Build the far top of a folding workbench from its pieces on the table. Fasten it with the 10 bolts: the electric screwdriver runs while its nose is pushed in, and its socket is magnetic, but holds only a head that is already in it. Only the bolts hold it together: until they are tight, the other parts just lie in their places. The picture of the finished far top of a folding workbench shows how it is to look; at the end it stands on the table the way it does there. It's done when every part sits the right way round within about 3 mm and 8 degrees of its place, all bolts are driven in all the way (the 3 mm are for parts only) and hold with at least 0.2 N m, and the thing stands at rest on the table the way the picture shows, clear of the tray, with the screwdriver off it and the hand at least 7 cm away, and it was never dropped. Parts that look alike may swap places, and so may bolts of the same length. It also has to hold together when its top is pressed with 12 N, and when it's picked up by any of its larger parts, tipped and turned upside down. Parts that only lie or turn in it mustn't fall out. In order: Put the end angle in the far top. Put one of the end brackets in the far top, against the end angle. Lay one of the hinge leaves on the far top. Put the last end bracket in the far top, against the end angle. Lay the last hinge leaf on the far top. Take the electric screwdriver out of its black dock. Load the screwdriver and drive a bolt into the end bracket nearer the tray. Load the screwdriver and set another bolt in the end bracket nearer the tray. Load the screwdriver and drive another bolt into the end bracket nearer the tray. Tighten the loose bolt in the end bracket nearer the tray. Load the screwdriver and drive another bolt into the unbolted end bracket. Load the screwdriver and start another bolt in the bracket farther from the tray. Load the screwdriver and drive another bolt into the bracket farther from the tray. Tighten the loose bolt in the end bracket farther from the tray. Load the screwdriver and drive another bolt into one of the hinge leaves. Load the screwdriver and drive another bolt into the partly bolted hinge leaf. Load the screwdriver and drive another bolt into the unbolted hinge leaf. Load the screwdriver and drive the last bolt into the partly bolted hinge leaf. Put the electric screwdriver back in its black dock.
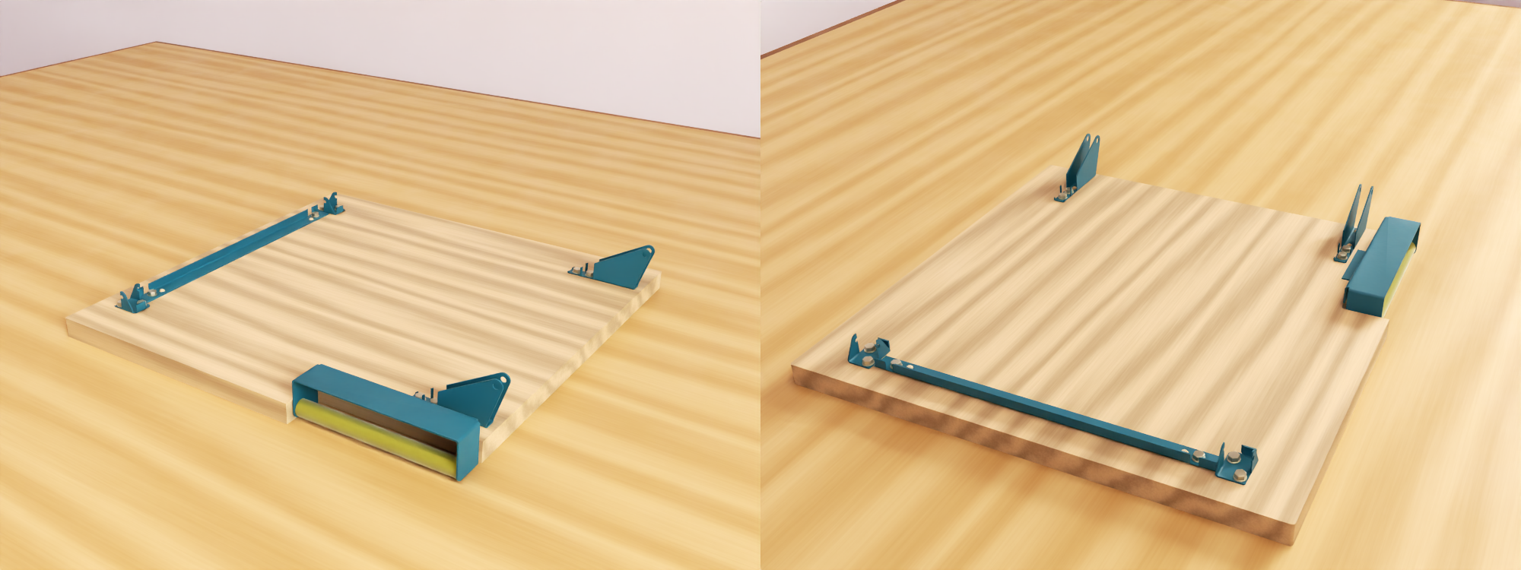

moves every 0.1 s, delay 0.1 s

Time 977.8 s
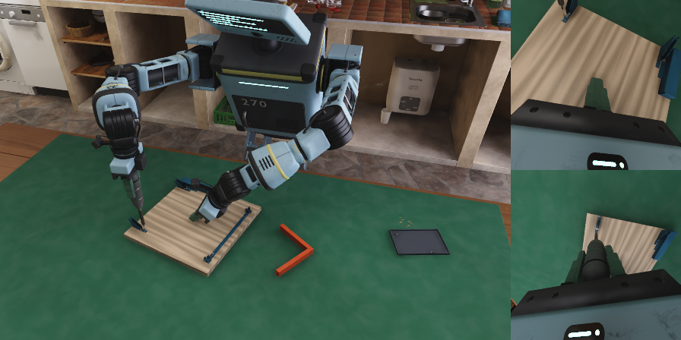C538 R412683461497600500510500600035e394635535 L447719473435574518528500596000e548644482

R499509500
R499509500
R500507500
R500504500
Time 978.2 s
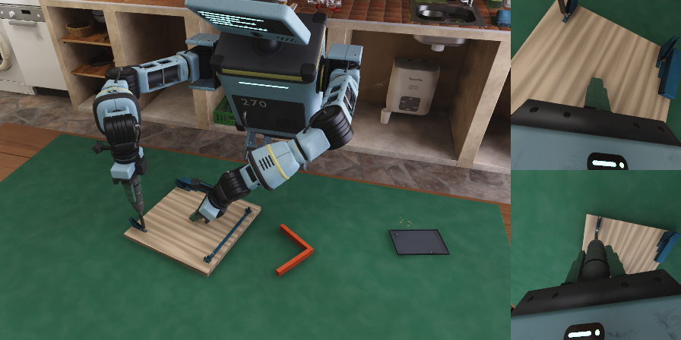C538 R412687461497600500510500600035e394637535 L447719473435574518528500596000e548644482

R500502500
hold
hold
hold
